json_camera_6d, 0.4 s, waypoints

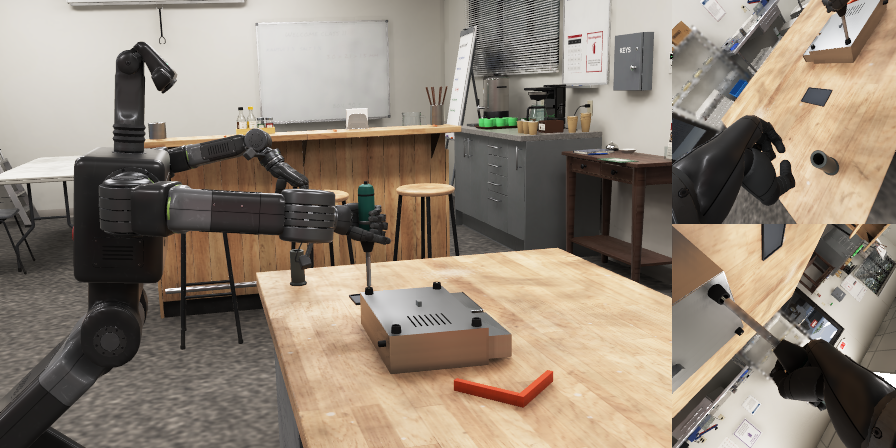R 127 18 1614, 94 12 -32, 32 0 95, 0, tips 36 65 101, 19 34 73, 6 32 73, -9 28 70, -21 27 69. L -117 -36 2044, 4 98 18, -95 -2 33, 4, tips 17 -33 107, 18 -61 108, 6 -43 74, -10 -40 66, -21 -39 59. Base. Camera 1303, -4 -98 -19
{"right": {"position": [0.127, 0.018, 1.614], "rotation": [-0.109, 0.993, 0.037, 0.321, 0.000, 0.947], "gripper": 0.000, "thumb": [0.036, 0.065, 0.101], "index": [0.019, 0.034, 0.073], "middle": [0.006, 0.032, 0.073], "ring": [-0.009, 0.028, 0.070], "little": [-0.021, 0.027, 0.069]}, "left": {"position": [-0.117, -0.036, 2.044], "rotation": [-0.324, 0.182, -0.928, -0.945, -0.020, 0.326], "gripper": 0.004, "thumb": [0.017, -0.033, 0.107], "index": [0.018, -0.061, 0.108], "middle": [0.006, -0.043, 0.074], "ring": [-0.010, -0.040, 0.066], "little": [-0.021, -0.039, 0.059]}, "base": [0.000, 0.000, 0.000]}

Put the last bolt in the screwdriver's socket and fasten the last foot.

{"right": {"position": [0.128, 0.020, 1.615], "rotation": [-0.116, 0.992, 0.039, 0.320, 0.000, 0.947], "gripper": 0.000, "thumb": [0.034, 0.071, 0.098], "index": [0.022, 0.045, 0.053], "middle": [0.005, 0.044, 0.056], "ring": [-0.010, 0.042, 0.050], "little": [-0.022, 0.041, 0.048]}, "left": {"position": [-0.117, -0.036, 2.044], "rotation": [-0.324, 0.182, -0.928, -0.945, -0.020, 0.326], "gripper": 0.004, "thumb": [0.017, -0.033, 0.107], "index": [0.018, -0.060, 0.108], "middle": [0.006, -0.044, 0.073], "ring": [-0.010, -0.040, 0.066], "little": [-0.021, -0.040, 0.059]}, "base": [0.000, 0.000, 0.000]}
